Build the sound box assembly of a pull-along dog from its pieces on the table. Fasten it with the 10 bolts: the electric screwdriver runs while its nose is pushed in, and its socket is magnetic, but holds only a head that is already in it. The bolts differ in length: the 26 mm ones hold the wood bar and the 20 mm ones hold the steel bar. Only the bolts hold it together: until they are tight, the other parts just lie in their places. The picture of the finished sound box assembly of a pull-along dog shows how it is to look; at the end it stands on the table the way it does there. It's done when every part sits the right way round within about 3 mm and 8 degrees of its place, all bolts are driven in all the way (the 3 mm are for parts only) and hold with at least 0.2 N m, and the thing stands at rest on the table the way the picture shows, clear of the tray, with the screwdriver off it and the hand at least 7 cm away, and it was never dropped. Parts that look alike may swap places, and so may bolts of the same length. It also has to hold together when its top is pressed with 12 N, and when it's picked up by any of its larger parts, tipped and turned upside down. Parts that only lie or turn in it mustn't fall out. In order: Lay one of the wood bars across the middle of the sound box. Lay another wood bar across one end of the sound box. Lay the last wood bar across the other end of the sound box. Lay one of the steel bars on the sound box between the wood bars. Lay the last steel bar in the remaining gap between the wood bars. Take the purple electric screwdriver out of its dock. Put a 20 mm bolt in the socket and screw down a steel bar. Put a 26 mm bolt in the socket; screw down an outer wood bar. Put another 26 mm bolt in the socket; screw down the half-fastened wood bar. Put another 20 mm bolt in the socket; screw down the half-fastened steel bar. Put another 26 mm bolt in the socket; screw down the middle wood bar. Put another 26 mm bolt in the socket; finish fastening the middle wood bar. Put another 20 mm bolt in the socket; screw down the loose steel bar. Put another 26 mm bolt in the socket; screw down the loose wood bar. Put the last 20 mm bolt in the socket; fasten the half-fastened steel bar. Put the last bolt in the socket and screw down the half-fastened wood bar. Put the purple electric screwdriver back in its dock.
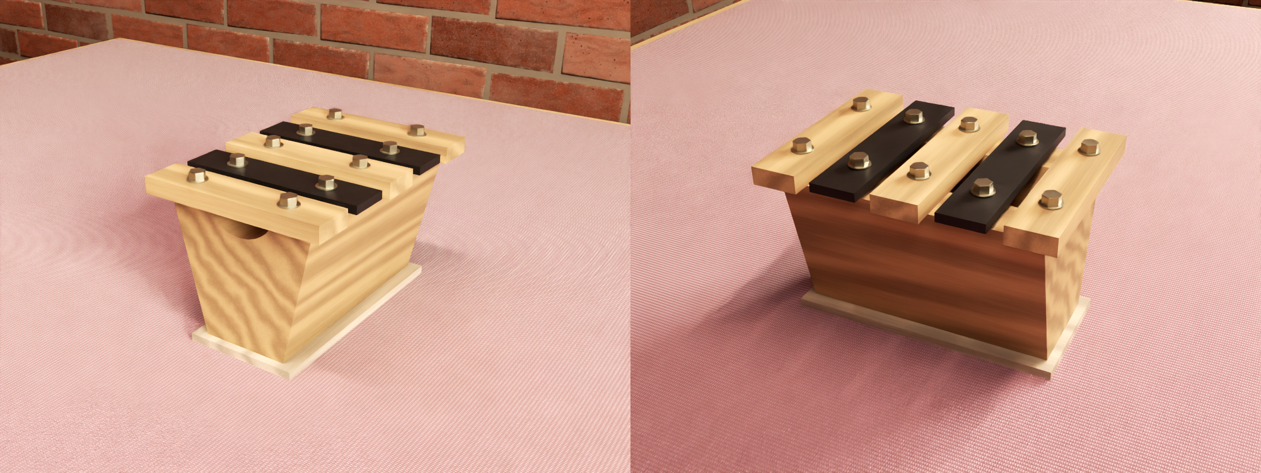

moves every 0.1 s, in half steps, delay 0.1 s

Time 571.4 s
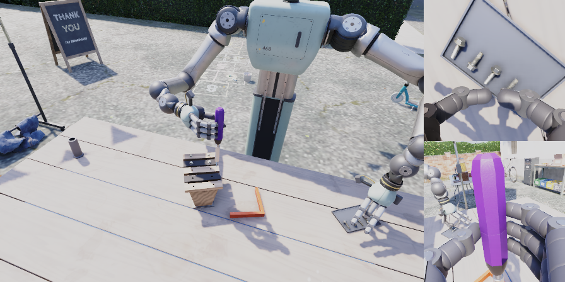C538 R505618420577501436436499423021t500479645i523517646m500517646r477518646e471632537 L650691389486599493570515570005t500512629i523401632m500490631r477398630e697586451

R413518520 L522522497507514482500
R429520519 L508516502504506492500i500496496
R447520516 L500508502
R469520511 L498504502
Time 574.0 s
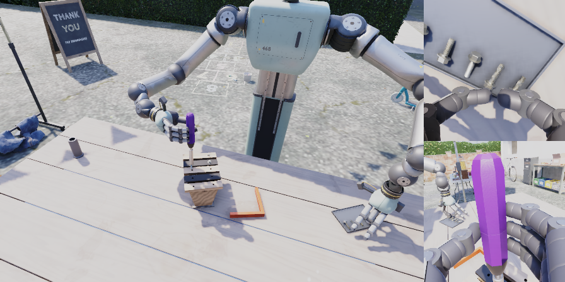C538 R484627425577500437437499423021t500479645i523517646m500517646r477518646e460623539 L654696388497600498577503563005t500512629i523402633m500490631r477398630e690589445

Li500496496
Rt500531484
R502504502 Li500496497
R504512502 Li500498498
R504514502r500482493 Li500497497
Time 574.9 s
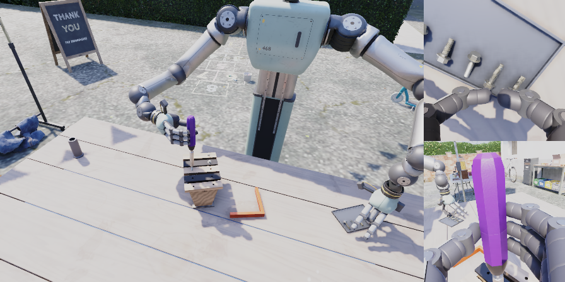C538 R484630425577499437437498423021t500479644i523518646m500518646r477518646e461623538 L654696388497600498577503563005t500512629i523398629m500490631r477398630e690589445

Rt500531485
R500502502
R502508504
R502512504
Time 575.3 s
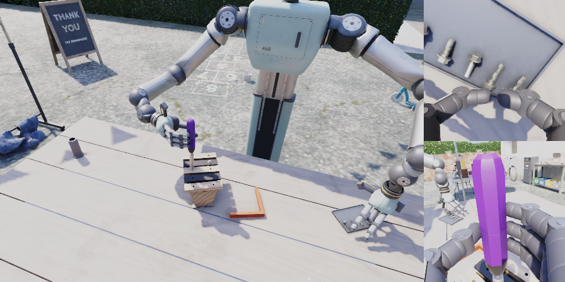C538 R484633425577500437437499423021t500479644i523518646m500518646r477518646e461623538 L654696388497600498577503563005t500512629i523397629m500490631r477398630e690589445

R502512502
R500512502
R500514504
hold
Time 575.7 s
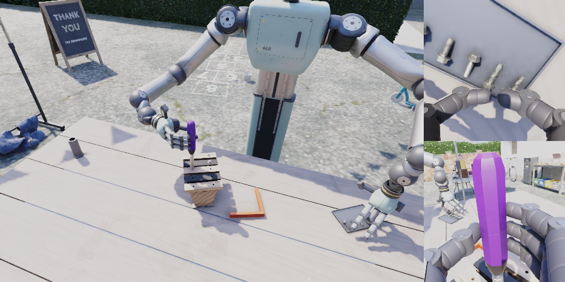C538 R484635425577500437437498423021t500479644i523518646m500518646r477518646e461623538 L655696388497600498577503563005t500512629i523397629m500490631r477398630e690589445

R500506502
R500508502
hold
hold
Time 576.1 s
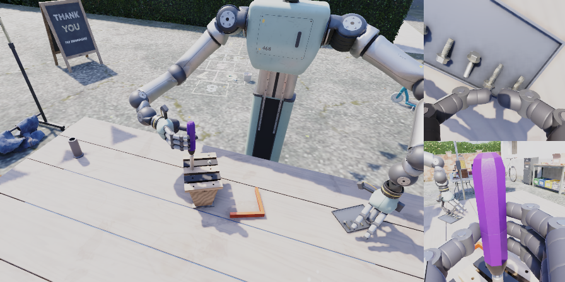C538 R484635425577500437437498423021t500479644i523518646m500518646r477518646e461623537 L654696388497600498578503563005t500512629i523397629m500490631r477398630e690589445

R502508504
hold
R500510504
hold
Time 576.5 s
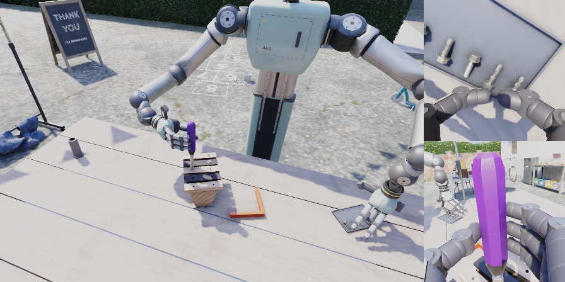C538 R484635425577500437437498423021t500479644i523518646m500518646r477518646e461623537 L654696388497600498578503563005t500512629i523397629m500490631r477398630e690589445

hold
hold
hold
R500510504
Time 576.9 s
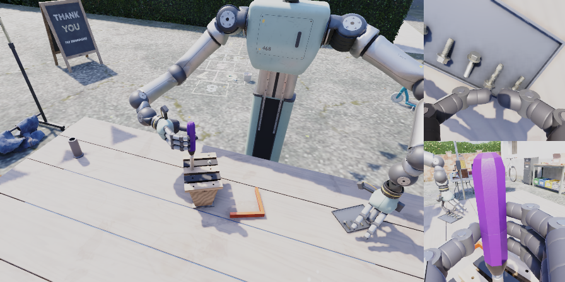C538 R484635425577500437437498423021t500479644i523518646m500518646r477518646e461623537 L654696388497600498577503563005t500512629i523397629m500490631r477398630e690589445

hold
hold
hold
hold
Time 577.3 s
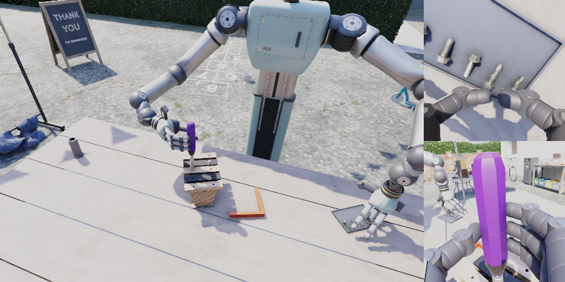C538 R484636425577499437437498423021t500479644i523518646m500518646r477518646e461623537 L654696388497600498577503563005t500512629i523397629m500490631r477398630e690589445

R502510502
hold
hold
R500508504
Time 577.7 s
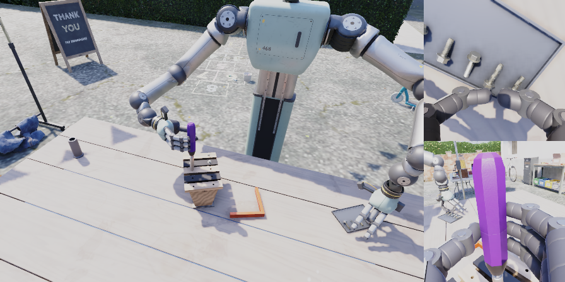C538 R484636425577499437437498423021t500479644i523518646m500518646r477518646e461623537 L654696388497600498577503563005t500512629i523397629m500490631r477398630e690589445

R500510504
hold
hold
hold
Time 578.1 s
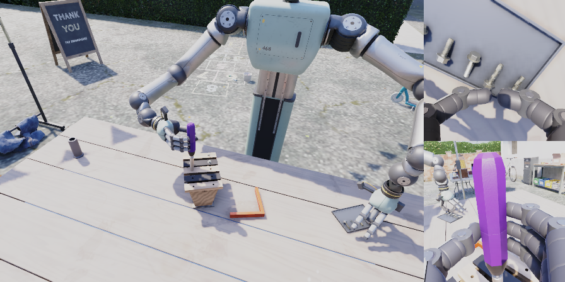C538 R484636425578499437437498423021t500480644i523519646m500518647r477518647e461623537 L654696388497600498577503563005t500512629i523397629m500490631r477398630e690589445

Rt500529486i500480491m500480491
Ri500481492r500481492
Rm500481492
Ri500482493e506506494
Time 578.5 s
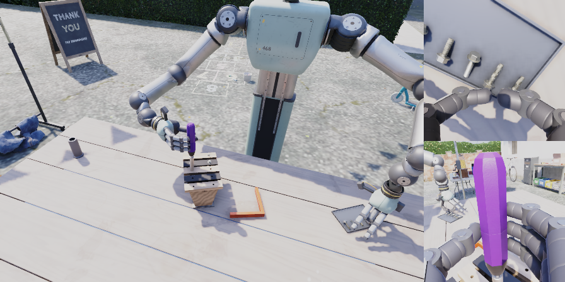C538 R484636424578499437437498422021t500479644i523518646m500518646r477518646e461623537 L654696388497600498577503563005t500512629i523397629m500490631r477398630e690589445

Rr500482493 Le498494494
hold
hold
hold
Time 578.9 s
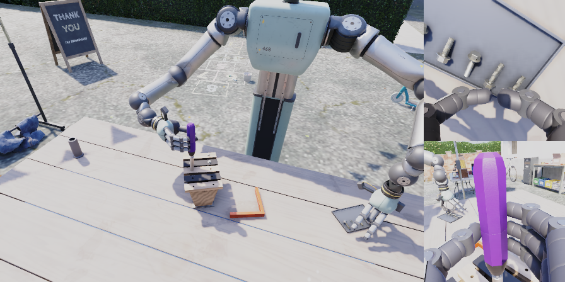C538 R484636424577499437437498423021t500479644i523518646m500518646r477518646e461624537 L654696388497600498577503563005t500512629i523397629m500490631r477398630e690588445

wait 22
R502506504 L494500506
R502502504 L488504509498498500500
R502496504 L485508511498496500500
R500490504 L487508511
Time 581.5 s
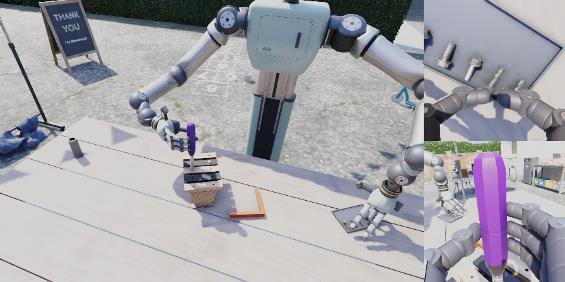C538 R484636425577500437437498423021t500479644i523518646m500518646r477518646e461624537 L653697389497600497577504564005t500512629i523397629m500490631r477398630e690589445

R500482504 L492510508500498500500
R502472502 L496514504
R502466502 L500512502
R504474504e492488504 L500508504
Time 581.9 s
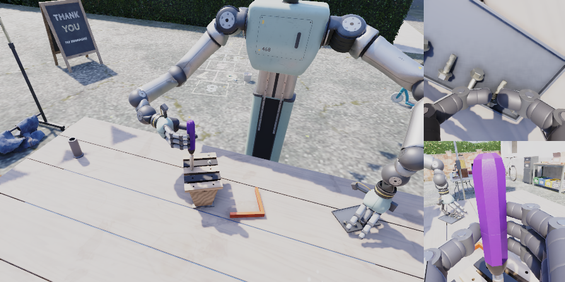C538 R484633424577500437437499423021t500479644i523518646m500518646r477518647e461624538 L651699390498600497576503565005t500512629i523397629m500490631r477398630e690590445

R502482504 L500508504
R502490502e490490504
L500506502
Lt500502503
